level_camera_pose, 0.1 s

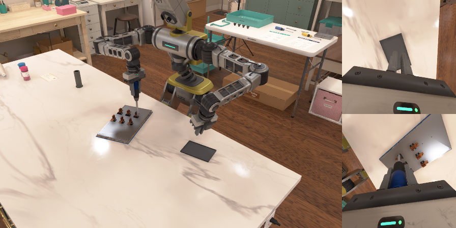R -187 747 1367, 2 100 -2, -71 0 -71, 31. L 127 810 1096, -16 94 31, 89 0 47, 11. Base. Camera 1683, 0 54 84, 100 0 0
R453687592502600498429500429031 L532703524484594531589500547011 B500500500

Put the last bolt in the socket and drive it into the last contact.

R453687592502600498429500429000
